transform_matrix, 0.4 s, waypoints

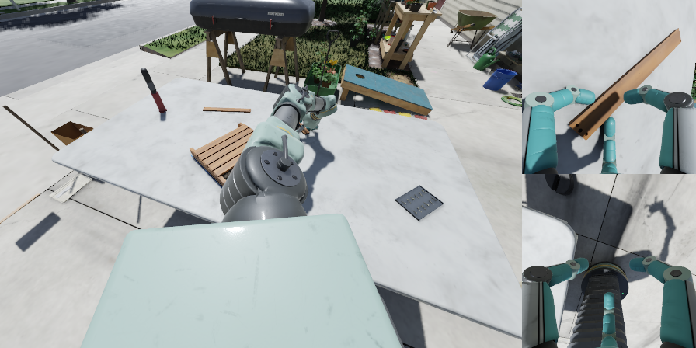R 649 -111 891, 0 0 -100, -59 -81 0, 66, tips 0 -41 143, 36 21 143, -35 21 143. L 322 860 771, -15 55 -82, -21 79 57, 44, tips 0 31 133, 26 -15 133, -26 -14 133. Base. Head 85 50. Camera 32 79 1345, 5 63 -77, 100 -9 0
right matrix: 0.811 -0.585 -0.004 0.649 -0.585 -0.811 0.001 -0.111 -0.003 0.002 -1.000 0.891; gripper: 0.066; thumb: 0.000 -0.041 0.143; index: 0.036 0.021 0.143; middle: -0.035 0.021 0.143
left matrix: -0.966 -0.209 -0.153 0.322 -0.259 0.793 0.551 0.860 0.006 0.572 -0.820 0.771; gripper: 0.044; thumb: 0.000 0.031 0.133; index: 0.026 -0.015 0.133; middle: -0.026 -0.014 0.133
base: 0.000 0.000 0.000
head: 1.485 0.881

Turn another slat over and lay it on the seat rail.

right matrix: 0.811 -0.585 -0.004 0.649 -0.585 -0.811 0.000 -0.112 -0.003 0.002 -1.000 0.891; thumb: 0.000 -0.041 0.142; index: 0.035 0.021 0.143
left matrix: -0.964 -0.215 -0.158 0.322 -0.267 0.791 0.550 0.860 0.006 0.572 -0.820 0.767; gripper: 0.020; thumb: 0.000 0.022 0.130; index: 0.017 -0.010 0.129; middle: -0.017 -0.009 0.129
base: 0.000 0.000 -0.001
